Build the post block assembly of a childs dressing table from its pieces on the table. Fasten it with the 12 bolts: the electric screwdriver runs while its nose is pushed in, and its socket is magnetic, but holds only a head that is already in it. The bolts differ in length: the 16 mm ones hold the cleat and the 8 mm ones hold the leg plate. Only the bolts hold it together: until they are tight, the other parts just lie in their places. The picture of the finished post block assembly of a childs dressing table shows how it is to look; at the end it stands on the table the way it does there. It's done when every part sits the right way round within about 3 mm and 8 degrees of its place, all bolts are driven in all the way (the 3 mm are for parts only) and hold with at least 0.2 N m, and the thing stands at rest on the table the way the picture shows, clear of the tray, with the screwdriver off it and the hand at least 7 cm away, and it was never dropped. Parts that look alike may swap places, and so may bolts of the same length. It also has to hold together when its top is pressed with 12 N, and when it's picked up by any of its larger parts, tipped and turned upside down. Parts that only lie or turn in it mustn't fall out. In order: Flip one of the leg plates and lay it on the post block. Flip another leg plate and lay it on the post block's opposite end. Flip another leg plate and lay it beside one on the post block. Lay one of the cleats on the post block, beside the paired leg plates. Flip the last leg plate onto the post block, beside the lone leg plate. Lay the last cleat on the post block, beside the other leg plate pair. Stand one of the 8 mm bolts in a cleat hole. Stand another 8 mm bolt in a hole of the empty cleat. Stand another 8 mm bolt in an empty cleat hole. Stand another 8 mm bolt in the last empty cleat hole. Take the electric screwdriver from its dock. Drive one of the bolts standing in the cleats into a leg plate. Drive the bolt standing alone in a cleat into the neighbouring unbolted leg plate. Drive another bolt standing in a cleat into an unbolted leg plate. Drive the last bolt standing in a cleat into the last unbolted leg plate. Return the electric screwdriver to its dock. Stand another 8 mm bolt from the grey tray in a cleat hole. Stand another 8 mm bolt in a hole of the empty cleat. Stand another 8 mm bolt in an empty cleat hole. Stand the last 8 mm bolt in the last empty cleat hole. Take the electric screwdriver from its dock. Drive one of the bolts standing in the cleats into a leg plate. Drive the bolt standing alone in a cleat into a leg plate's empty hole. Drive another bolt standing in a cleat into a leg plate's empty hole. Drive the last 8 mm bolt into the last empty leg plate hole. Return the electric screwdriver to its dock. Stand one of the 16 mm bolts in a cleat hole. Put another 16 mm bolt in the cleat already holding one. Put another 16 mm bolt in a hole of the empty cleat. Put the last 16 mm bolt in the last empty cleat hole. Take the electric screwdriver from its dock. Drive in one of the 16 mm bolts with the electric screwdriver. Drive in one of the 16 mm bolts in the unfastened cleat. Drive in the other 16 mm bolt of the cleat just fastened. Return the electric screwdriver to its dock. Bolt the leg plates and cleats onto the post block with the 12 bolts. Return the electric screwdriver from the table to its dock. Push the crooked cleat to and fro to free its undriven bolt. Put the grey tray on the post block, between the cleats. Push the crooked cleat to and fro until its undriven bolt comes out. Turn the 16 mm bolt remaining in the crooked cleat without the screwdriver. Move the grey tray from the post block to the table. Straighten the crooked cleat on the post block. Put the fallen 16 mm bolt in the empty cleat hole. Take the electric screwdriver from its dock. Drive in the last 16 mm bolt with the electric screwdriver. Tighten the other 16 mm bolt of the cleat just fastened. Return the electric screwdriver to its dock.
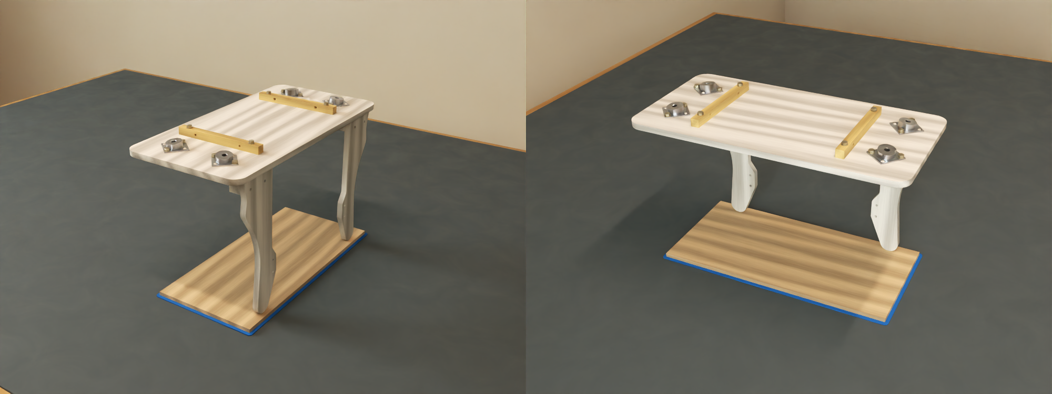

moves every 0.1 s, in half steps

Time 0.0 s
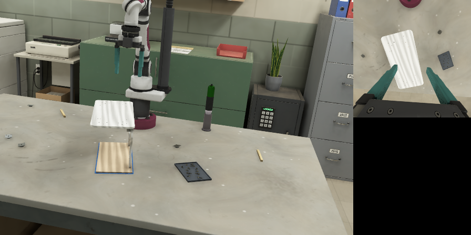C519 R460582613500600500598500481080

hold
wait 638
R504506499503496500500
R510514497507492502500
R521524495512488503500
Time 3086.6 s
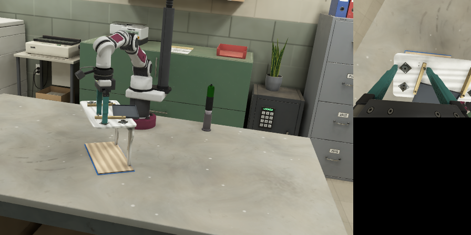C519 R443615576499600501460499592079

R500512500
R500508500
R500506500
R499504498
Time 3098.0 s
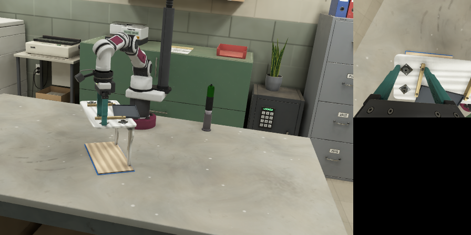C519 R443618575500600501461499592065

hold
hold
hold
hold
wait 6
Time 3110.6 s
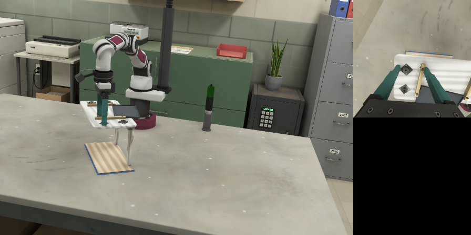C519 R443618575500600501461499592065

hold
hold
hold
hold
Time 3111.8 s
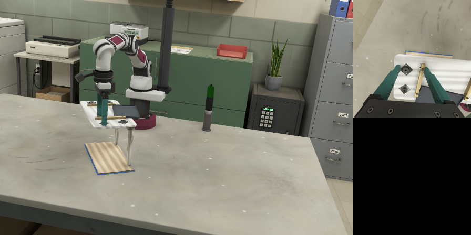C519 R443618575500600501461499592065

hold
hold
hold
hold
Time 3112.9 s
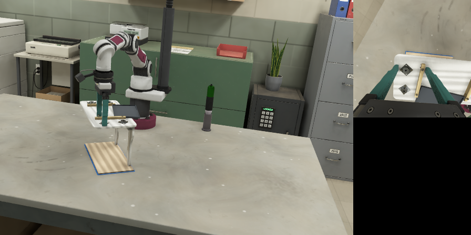C519 R443618575499600501460499592074

hold
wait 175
R500496500
R502488499
R502478499
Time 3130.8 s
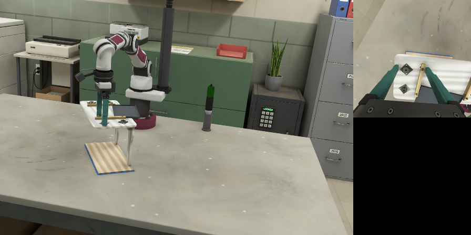C519 R443617575499600501460499592074

R500474500
R500478503500498500500
R496488508500490500500
R494496512500486500500
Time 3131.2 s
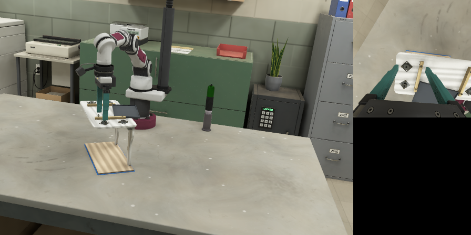C519 R443612575499600500457499590074

R494500509
hold
hold
R500500500500498500460
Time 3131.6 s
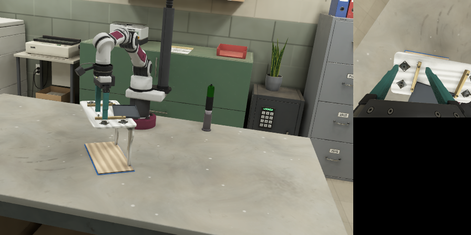C519 R442612576499600500454499589074

R500500500500498500460
R500500500500500500460
R500500500500500500460
R500500500500500500460
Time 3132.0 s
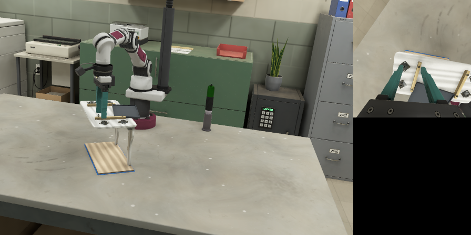C519 R442612576499600500453499588048

R500500500500500500460
hold
hold
hold
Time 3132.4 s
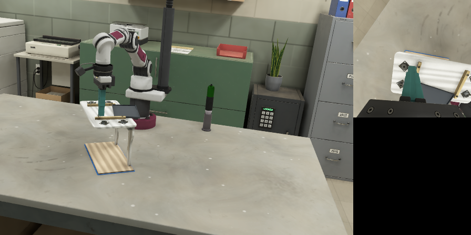C519 R442613576499600500453499588000

hold
R500502500
R500510500
R500518500
R499516498
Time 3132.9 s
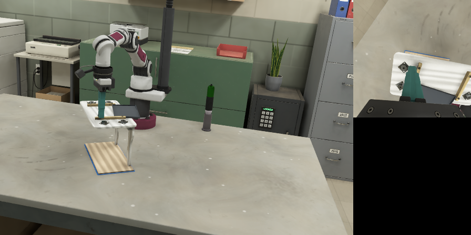C519 R442615576499600500453499588000

R500512500
R500508500
R500506500
R500506500
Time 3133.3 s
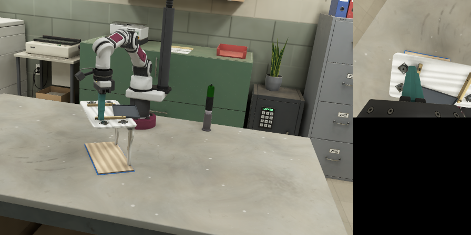C519 R442617576499600500453499588000

hold
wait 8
R500500500500500500512
hold
hold
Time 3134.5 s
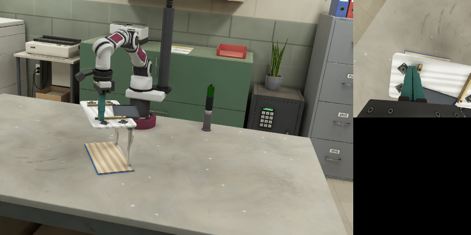C519 R442617576499600500453499588008

hold
R500500500500500500517
hold
R502502496
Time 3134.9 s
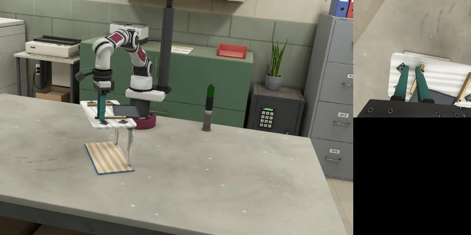C519 R441617577499600501454499589018

hold
hold
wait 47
R500502497
hold
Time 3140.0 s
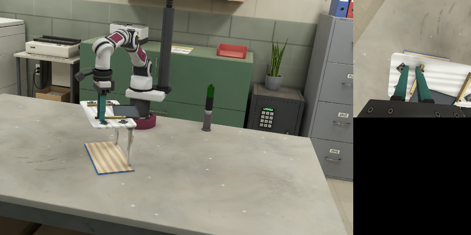C519 R441617577499600501453499589018

R500502497500500500500
hold
hold
hold
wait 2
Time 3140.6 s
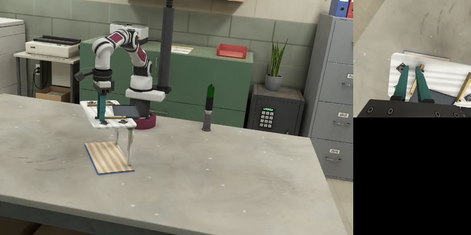C519 R441617577499600501453499589018

hold
hold
hold
hold
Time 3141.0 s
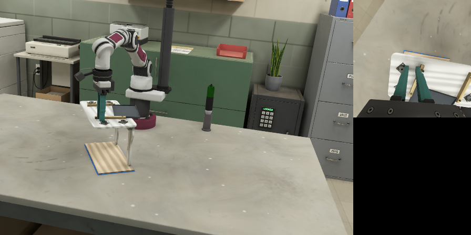C519 R441617577499600501454499589018

hold
hold
hold
hold
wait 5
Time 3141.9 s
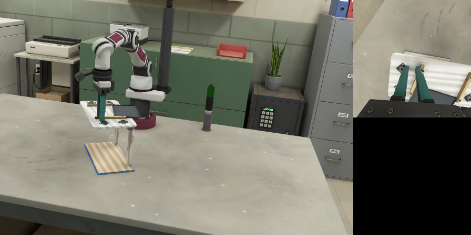C519 R441617577499600501453499589018

hold
hold
hold
hold
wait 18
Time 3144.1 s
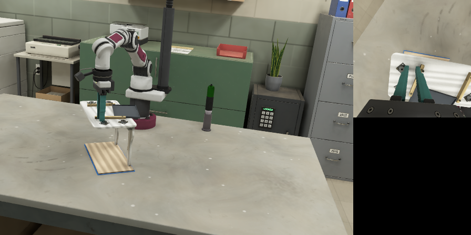C519 R441617577499600501453499589018

hold
hold
hold
hold
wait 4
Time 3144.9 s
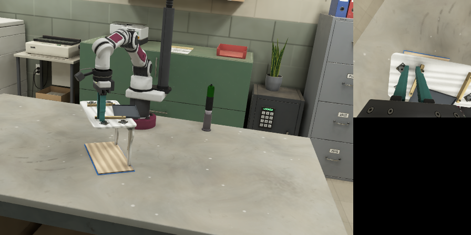C519 R441617577499600501454499589018

hold
hold
hold
hold
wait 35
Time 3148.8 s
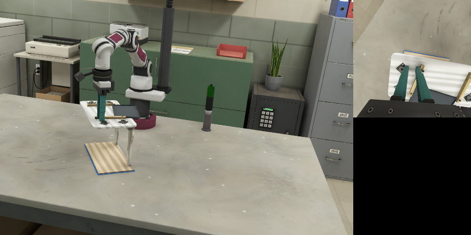C519 R441617577499600501453499589018

hold
hold
hold
hold
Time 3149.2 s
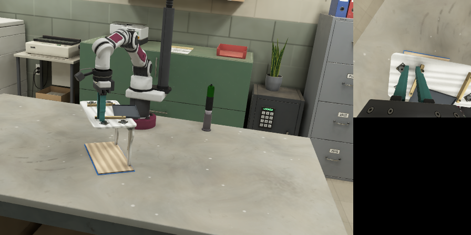C519 R441617577499600501454498589018

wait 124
R500502497500500500492
hold
hold
hold
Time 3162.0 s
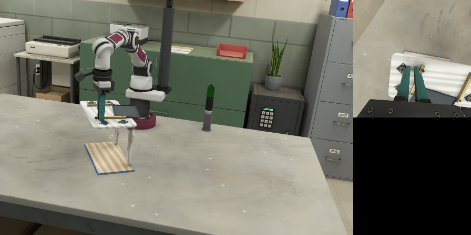C519 R441617577499600501453499589010

R500498500
R501490502
R501484502
R500480500
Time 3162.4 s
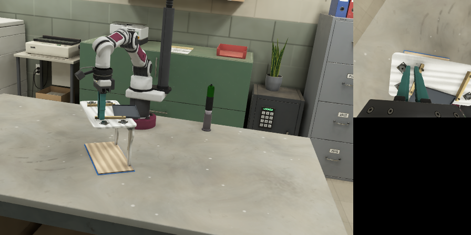C519 R442615577499600501454498589010

R500480500500510500500
R498488501500544500500
R500496500500576500500
R500500500500590500500
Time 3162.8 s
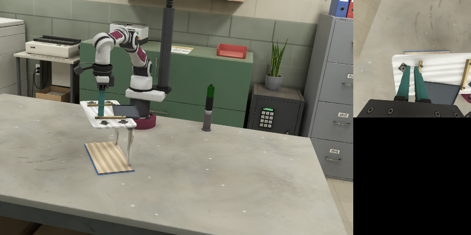C519 R441613577499600501473499596010

R500502500500592500500
R500500500500592500500
R500500500500592500500
R500500500500590500500
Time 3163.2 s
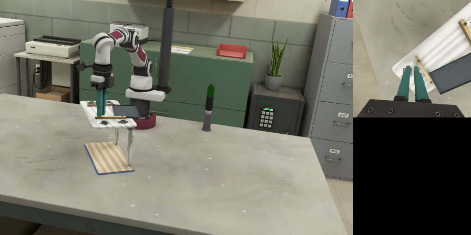C519 R441613577500600501546499589010

R500500500500590500500
R500500500500592500500
R500500507500582500500
R503500528500548500500
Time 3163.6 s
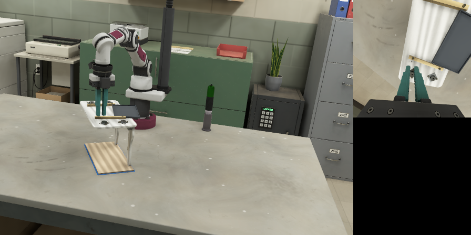C519 R441613577500600500590500544010

R506498548
R508498558
R509500556502500499540
R505500534503500500540
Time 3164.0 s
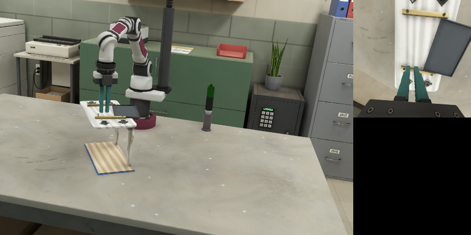C519 R443613588500600499593500538015

R501500512503498500540
R501500502502498499540
R500500500500500500536
hold
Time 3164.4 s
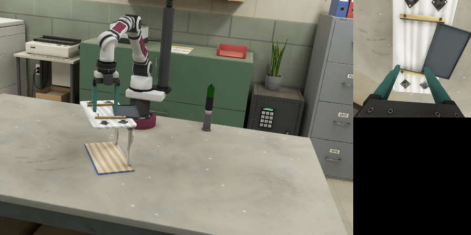C519 R443613590500600500593500538073

hold
hold
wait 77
R503508500500498500500
R504516499500496500500
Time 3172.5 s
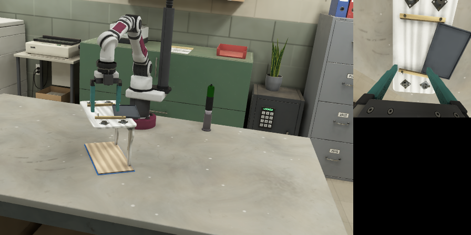C519 R443613590500600500592500538080

R503518500
R501514502
R501510502
R501508502
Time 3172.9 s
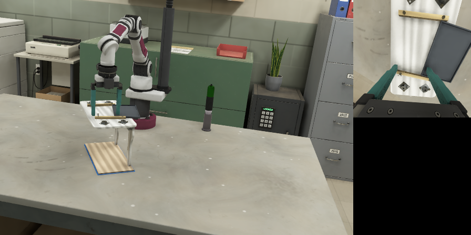C519 R443616590500600500592500539080

hold
R500502500
hold
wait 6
R494500499
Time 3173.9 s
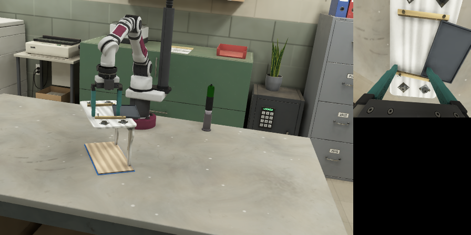C519 R444617590500600500592500539080

R492500496
R494500492
R498500491
R500500490
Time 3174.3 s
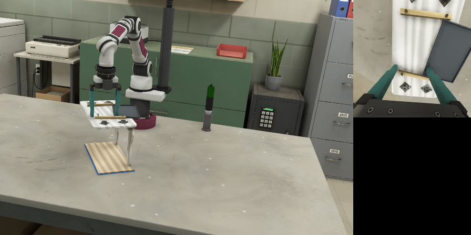C519 R443617589500600500592500539080

R503500490
R502500493
hold
R500500500500498500480
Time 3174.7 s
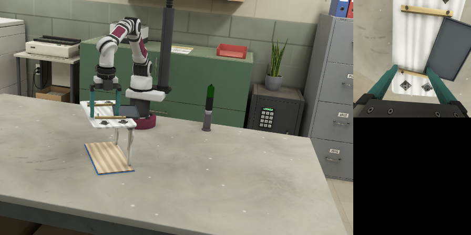C519 R443617587500600500592500539080

R500500500
hold
hold
hold
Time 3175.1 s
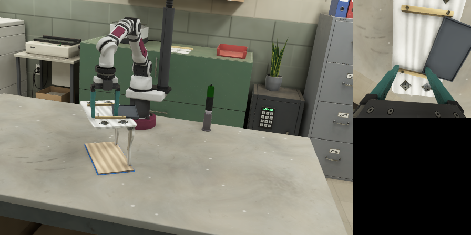C519 R443617587500600500592500540073

R500500500500500500500
hold
hold
hold
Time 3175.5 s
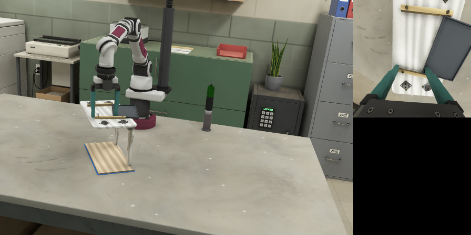C519 R443617587500600500592500539072

hold
hold
hold
hold
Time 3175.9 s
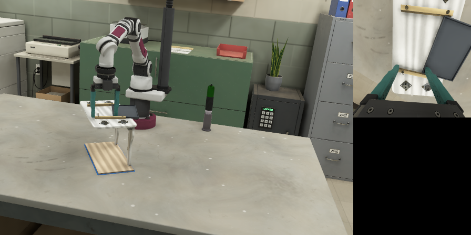C519 R443617587500600500592500539072

hold
hold
hold
hold
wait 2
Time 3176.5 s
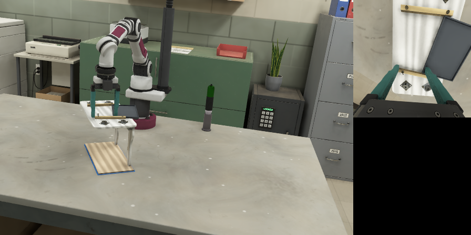C519 R443617587500600500592500539072

hold
hold
hold
hold
